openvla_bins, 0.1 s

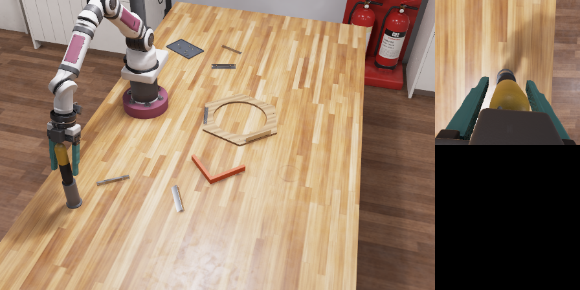R -433 66 1356, -12 90 43, -95 -22 21, 56. Camera 1107, 2 -75 -66

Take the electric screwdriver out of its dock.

128 128 128 128 128 128 51
